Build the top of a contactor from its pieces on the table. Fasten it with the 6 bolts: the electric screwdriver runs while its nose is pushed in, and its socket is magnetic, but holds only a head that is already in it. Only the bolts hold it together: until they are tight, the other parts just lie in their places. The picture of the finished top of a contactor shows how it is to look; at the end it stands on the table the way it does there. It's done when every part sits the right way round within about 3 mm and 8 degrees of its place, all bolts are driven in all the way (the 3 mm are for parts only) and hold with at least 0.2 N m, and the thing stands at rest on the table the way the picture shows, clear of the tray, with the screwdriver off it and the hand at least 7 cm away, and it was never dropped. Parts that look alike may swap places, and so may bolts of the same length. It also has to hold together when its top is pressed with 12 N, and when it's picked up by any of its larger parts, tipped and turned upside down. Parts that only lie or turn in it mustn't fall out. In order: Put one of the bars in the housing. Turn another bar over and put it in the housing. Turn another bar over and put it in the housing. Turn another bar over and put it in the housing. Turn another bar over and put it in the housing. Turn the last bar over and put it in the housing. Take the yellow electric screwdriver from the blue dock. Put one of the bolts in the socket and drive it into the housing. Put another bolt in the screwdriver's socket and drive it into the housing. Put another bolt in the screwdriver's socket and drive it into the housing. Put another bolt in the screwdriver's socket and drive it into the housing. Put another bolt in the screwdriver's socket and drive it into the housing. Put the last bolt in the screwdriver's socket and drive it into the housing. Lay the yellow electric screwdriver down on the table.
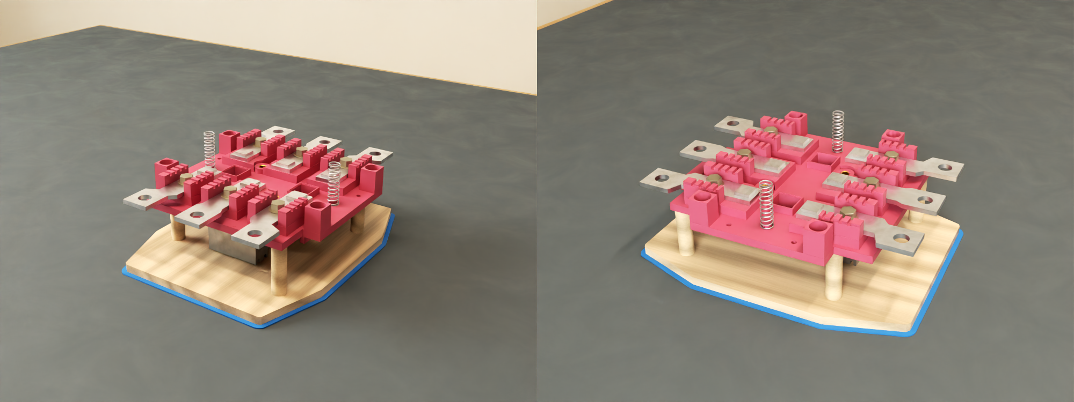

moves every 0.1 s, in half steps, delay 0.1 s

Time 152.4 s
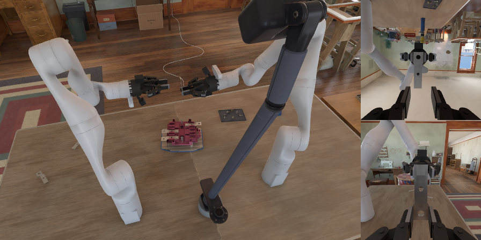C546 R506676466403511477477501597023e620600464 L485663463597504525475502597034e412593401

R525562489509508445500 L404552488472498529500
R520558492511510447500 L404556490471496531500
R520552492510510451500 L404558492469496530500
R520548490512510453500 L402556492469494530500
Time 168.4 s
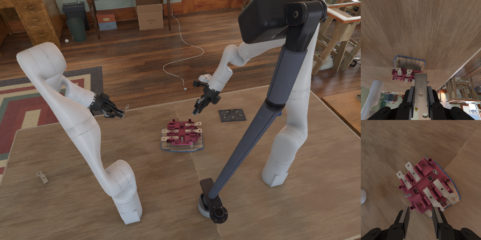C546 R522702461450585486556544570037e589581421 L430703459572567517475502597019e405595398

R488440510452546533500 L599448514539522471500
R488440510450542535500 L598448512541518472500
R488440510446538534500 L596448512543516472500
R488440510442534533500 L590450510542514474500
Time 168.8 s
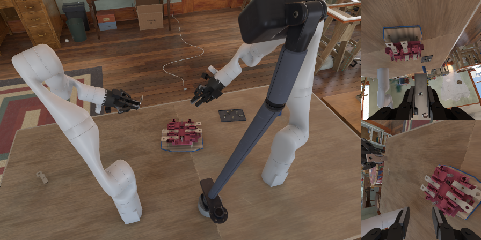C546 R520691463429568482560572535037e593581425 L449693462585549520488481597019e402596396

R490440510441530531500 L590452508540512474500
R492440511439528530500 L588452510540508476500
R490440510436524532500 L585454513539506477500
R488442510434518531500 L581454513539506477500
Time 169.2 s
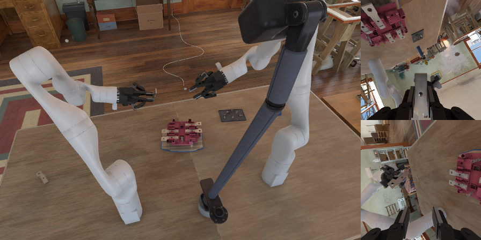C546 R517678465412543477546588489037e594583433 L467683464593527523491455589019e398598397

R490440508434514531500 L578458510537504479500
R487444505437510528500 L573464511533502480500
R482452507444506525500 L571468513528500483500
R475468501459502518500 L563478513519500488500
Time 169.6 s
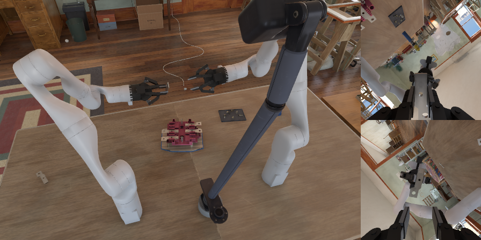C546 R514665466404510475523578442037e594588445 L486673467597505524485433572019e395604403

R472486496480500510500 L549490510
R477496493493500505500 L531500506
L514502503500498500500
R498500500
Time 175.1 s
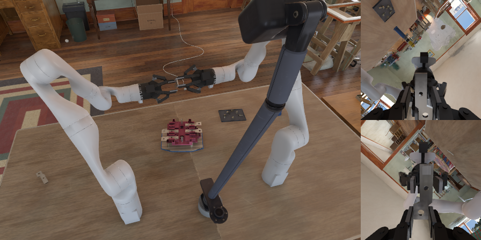C546 R501662463404500473519570432023e587592450 L494671469597500525482429568034e395607408

R508500502 L492500498
R519500506e502500500 L480500496
R529510508511500494500 L457506489499500504500
R533524501531500488500 L435512478500502508500
R532538492548500483500 L416520470499500514500
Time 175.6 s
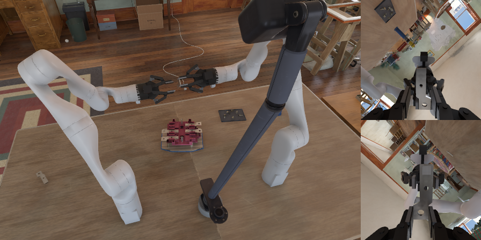C546 R503662464404501473519571432023e588591449 L492671468597500525482429568034e394606406

R526548483560498478500 L412528461498502522500
R519556479567494473500 L409534457498502528500
R516560481570492469500 L405538456498504530500e505470444
R518560481568486467500 L405540454498504530500
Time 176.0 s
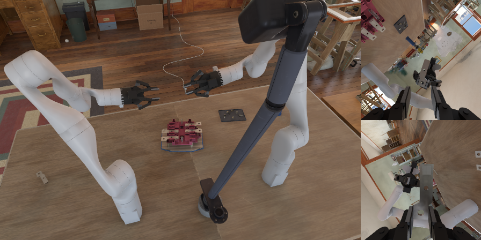C546 R510672462406526477532589467023e591585438 L472677460596515525493428569034e394600395

R520558482566482467500 L407542456496504530500
R520556482564478466500 L407542456496504528500
R519556479562474466500 L407542458498504530500
R519556479559470463500 L407540456498504530500
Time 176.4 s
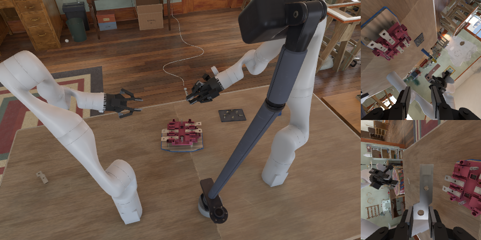C546 R514685458418555486553584516023e595580423 L453685451591535523509429570034e395596386

R522556482555466462500 L405538456496504530500
R520552482550464463500 L405538456496506530500
R518548483544466464500 L407538456496506530500
R515546485540466465500e485498472 L408538459496506528500
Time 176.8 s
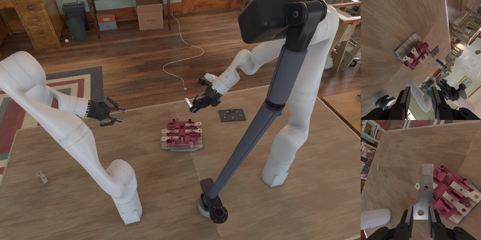C546 R518695455434575493561558554023e597578413 L435692443584551521523433571034e397593380

R515542485534466466500 L406536460496504528500
R516542483529466467500e466502477 L406534462496506530500
R513542484527466467500 L404536462496506530500
R513544484526464464500e444508474 L406538460496506530500
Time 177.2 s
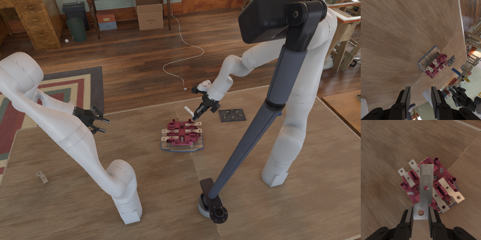C546 R521705451456590503552523583023e594578408 L414700433571569516539442572034e397592378

R515542485524462464500 L408542459496504530500
R518544483522460462500 L410540459496504530500
R518550483521458457500e419522469 L411536457494506529500
R516552483519458457500 L409534457494506529500
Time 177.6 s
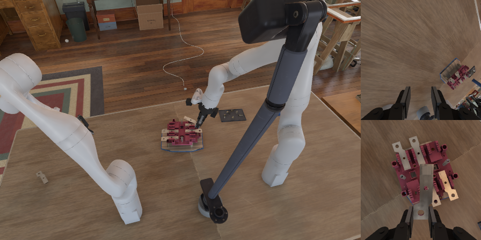C546 R524714448478597510529497596023e583579404 L395709425556582513552453571034e397592376

R515556485512466464500 L407534458494506529500
R510554492507478477500 L405534456494506529500
R507548495502490488500 L407534458494506529500
R502534498 L407536458494506529500
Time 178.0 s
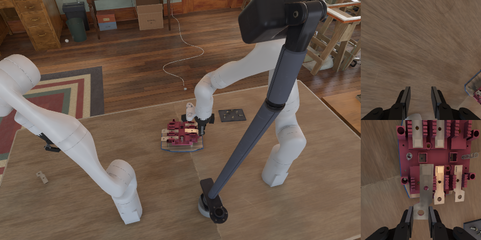C546 R526725446499599517502483599023e565585399 L376716415539592507563468571034e396593376

R502518500500500500500 L408536459494506529500
L409536457494506529500e489506496
L409536457494506529500
L414540460494506527500
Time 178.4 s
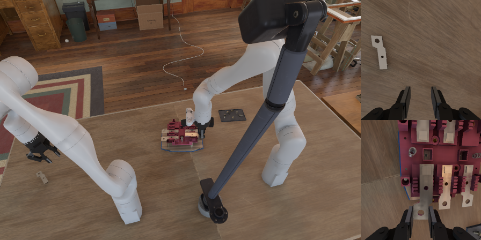C546 R527729446500598517500483598023e561587400 L359722407522597502570482569034e393594376

L427546467495504524500
L446552475496504518500
L470546488498502510500
L489534496
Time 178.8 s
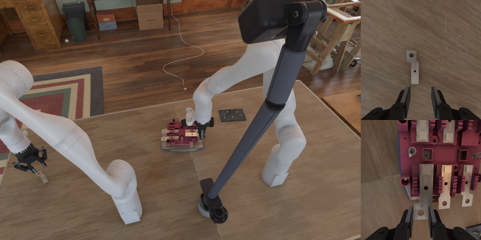C546 R527729446500598517500483598023e561587400 L341733399505600498575498567034e388598376

hold
L502506500500500502500
hold
hold
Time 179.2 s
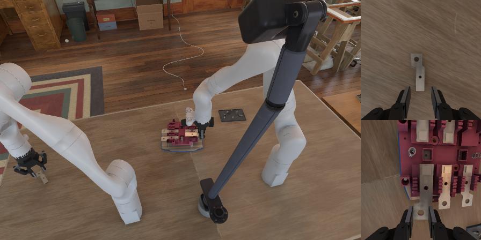C546 R527729446500598517500483598023e561587400 L339737398503600498575500567034e386599378

hold
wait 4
R500504500
R500508498
R502512498498500500500
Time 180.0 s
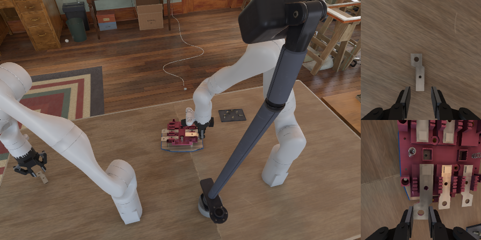C546 R526729446500598517500483598023e561587400 L339737398502600497575500567034e386599378

R502510500
R502510500
R500506498
R500504498
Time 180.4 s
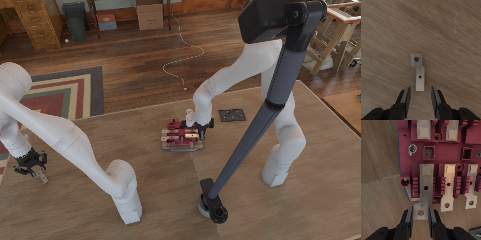C546 R527731446500599517500483599023e559588401 L339737398502600497575500567034e386599378

R499502496
R501502496
R501502496496498499500
R500504498488498500500
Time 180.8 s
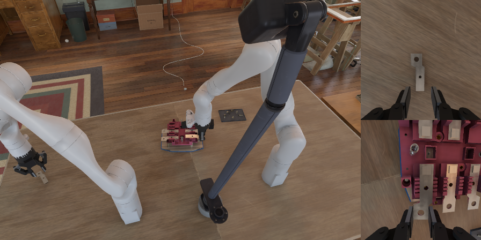C546 R527732445500599517500483599023e559589401 L339737398502600497575500567034e386599378

R500506498482500498500
R502508500480500500500
R500508500482500500500
R500508500487500501500
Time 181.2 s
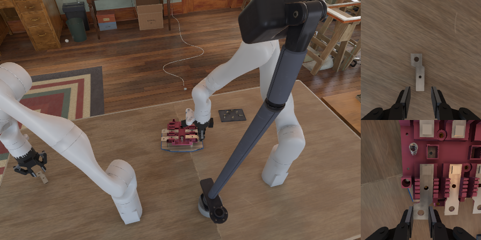C546 R527733445501600508500492600023e559589409 L339737398502600497575500567034e386599378

R498506500494500501500
R500506500
hold
R502502500
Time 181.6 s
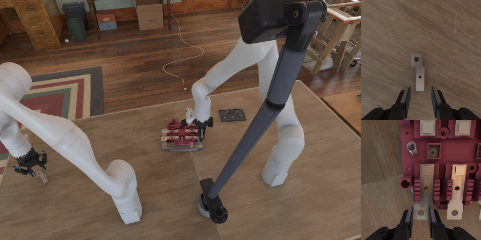C546 R527735446501600500500500600023e559590414 L339737398502600497575500567034e386599378

hold
hold
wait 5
R500502500498500500514
R500502500498500500511
